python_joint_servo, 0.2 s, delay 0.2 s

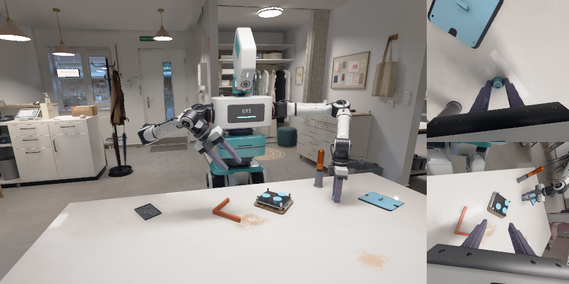R joints 59 60 -47 111 109 -80 76, 419 -153 222, 0 65 -76, 49 66 57, 62. L joints 98 61 -123 101 -92 63 -80, 433 352 13, 0 0 -100, 87 -49 0, 37. Torso joints 332. Base. Camera 1289 -386 535, -96 17 -24, 18 98 -2
right.servo_j([1.028, 1.051, -0.819, 1.942, 1.911, -1.397, 1.326])
right.gripper.move(0.062)
left.servo_j([1.707, 1.071, -2.153, 1.767, -1.599, 1.105, -1.401])
left.gripper.move(0.037)
torso.move(0.332)
base.move(0.000, 0.000, 0.000)

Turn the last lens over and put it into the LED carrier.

right.servo_j([0.857, 1.024, -0.740, 1.910, 2.030, -1.214, 1.034])
left.servo_j([1.804, 1.156, -2.063, 1.800, -1.451, 1.224, -1.463])
left.gripper.move(0.031)
